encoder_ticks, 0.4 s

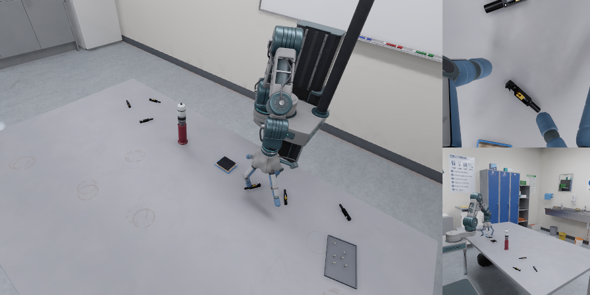R joints 4 -35 15 126 0 39 63, 493 151 47, 0 0 -100, 85 -53 0, 84, tips 0 -51 157, 124 0 138, 0 51 157, -124 0 138. Torso joints 514. Base. Camera 1121 371 785, -61 -42 -67, -61 79 7
2093,1650,2223,3476,2049,2491,2769,84,0,-51,157,124,0,138,0,51,157,-124,0,138,514,0,0,2048

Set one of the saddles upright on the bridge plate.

2120,1668,2229,3451,2049,2511,2724,84,0,-52,158,124,0,137,0,51,158,-124,0,137,514,0,0,2048
